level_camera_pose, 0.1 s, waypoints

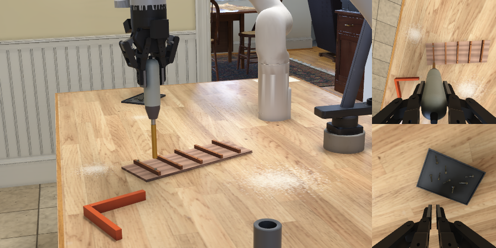R -115 376 1913, -1 100 0, 11 1 99, 8. L -80 218 1181, 0 100 0, 84 0 55, 36. Camera 450, -1 27 96, 100 3 0
R471594728499600500511501599008 L480554545500600500584500555036

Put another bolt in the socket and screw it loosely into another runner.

R470599740500600499517501599009 L480554545499600500584500554026
